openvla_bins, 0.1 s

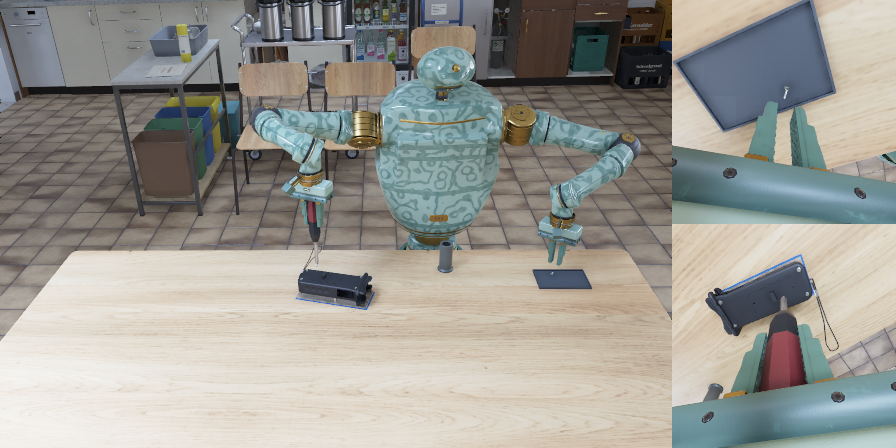R -61 -9 1748, 5 86 50, -89 -19 42, 29. L 647 104 1882, 3 87 49, -78 -28 55, 15. Base. Camera 1078, -4 -87 -48

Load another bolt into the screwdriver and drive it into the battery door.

124 132 132 128 128 128 0 129 128 128 128 128 128 34 128 128 128
